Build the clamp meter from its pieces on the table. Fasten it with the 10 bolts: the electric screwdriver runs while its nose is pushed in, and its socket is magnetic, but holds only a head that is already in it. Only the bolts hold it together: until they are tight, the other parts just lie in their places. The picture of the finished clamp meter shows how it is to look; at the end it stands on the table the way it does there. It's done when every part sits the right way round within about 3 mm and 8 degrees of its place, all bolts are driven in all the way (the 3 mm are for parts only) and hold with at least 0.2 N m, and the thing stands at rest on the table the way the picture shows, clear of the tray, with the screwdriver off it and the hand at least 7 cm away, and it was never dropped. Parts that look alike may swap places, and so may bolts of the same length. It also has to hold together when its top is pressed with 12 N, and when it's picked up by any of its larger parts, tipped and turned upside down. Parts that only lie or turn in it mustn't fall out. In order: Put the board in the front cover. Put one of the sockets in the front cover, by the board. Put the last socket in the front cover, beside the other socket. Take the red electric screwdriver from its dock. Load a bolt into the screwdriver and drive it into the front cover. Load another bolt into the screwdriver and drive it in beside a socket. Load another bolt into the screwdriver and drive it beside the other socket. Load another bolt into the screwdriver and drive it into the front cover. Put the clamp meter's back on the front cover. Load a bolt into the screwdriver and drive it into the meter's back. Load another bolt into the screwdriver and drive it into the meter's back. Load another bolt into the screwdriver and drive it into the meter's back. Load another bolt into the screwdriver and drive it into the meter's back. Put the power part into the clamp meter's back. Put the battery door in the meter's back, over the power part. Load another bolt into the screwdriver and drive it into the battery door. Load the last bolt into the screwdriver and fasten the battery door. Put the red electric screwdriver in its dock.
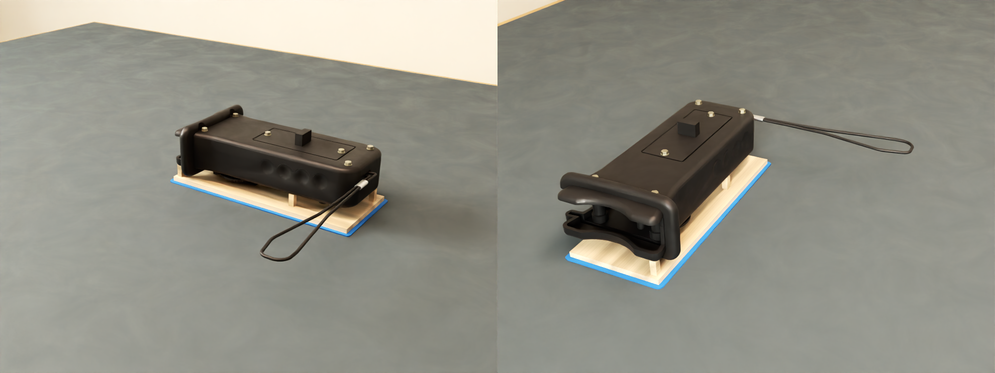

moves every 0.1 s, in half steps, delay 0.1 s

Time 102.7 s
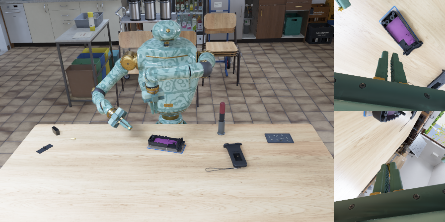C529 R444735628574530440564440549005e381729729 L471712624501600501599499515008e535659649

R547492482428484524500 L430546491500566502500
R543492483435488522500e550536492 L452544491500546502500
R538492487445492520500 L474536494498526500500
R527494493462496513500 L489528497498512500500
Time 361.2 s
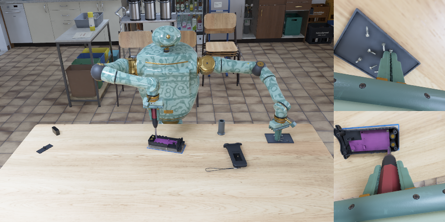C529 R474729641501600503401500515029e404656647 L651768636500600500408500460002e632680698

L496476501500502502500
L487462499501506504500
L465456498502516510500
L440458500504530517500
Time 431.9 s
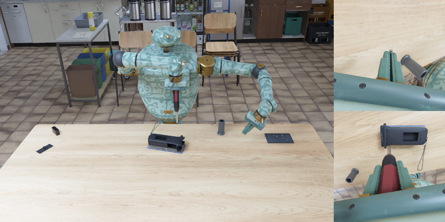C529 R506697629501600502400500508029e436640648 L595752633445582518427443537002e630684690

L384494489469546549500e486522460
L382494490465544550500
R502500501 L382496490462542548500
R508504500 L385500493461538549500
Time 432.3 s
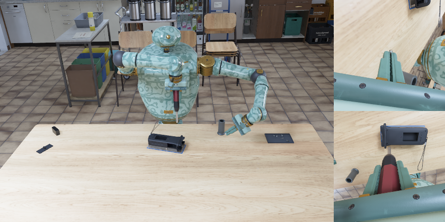C529 R506697629500600502400500508029e436640648 L573751631428566523464436568002e628688683

R522514497 L387500493459534551500
R538524495 L389502492457530552500
R550536492 L388504490457524550500
R557548490 L388506490455522550500
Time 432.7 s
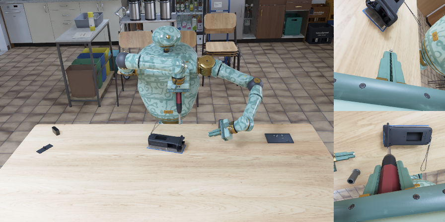C529 R512702628500600503400500508029e444644646 L545752629413541529511459591002e619702672

R548550492500500500500 L397508490456516548500
R532542494 L411508489463510542500
R516528496 L436504491474506529500
R504516501 L466502496485502516500
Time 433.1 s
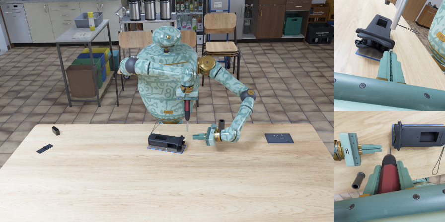C529 R521713626500600503400500508029e452650645 L524753627407519531531494595002e608715666

R502506501 L485502499491500506500
hold
L499500502500500500500
hold
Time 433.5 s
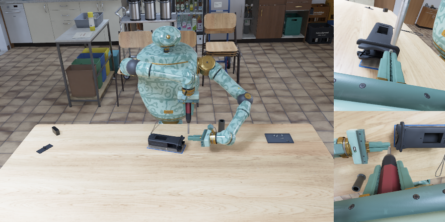C529 R522714626500600502400500508029e452651645 L521754626406516531531501595002e607716666

hold
L500498500
hold
R499498502
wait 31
R500500502
R499508502
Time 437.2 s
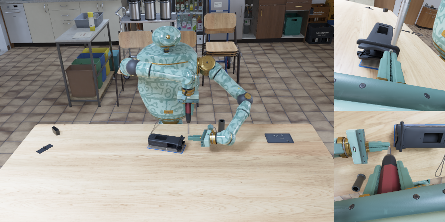C529 R521715626500600503400500508029e452651645 L521753626406516531531501595002e607716666

R499512502
R498512500
R500508500 L500498502
R502504500
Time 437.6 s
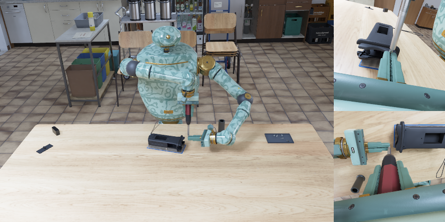C529 R521717626500600503400500508029e452652644 L521753626406516531531501595002e607716666

R500504500
R499504502
R498506500
R500506502
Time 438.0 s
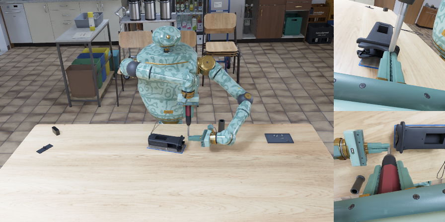C529 R521718626500600503400500508029e452653644 L521754626406517531531500595002e607716666

R500508502
R500508500
R498508500
R498510500
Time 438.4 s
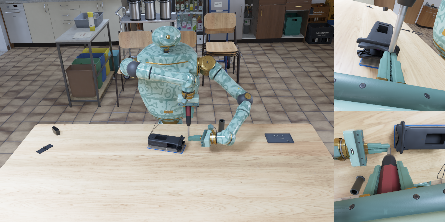C529 R521719626500600503400500508029e452654644 L521754626406517531531501595002e607716666

hold
hold
R498500500
R498496500
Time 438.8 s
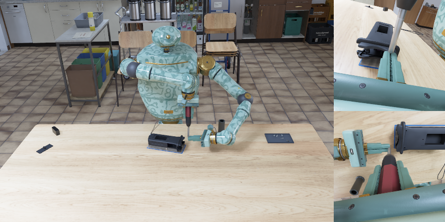C529 R521720626500600503400500508029e452654644 L521754626406517531531501595002e607716666

R500496500
hold
hold
hold
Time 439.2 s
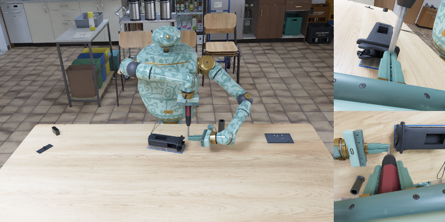C529 R521719626500600503400500508029e452653644 L521754626406516531531501595001e607716666

hold
hold
hold
hold
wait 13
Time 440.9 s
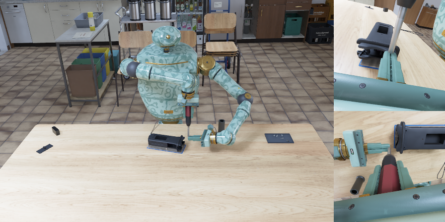C529 R521719626500600503400500508029e452654644 L521754626406516531531501595001e607716666

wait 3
L499496502500500502514
L499498502
Le501494494
L504500499
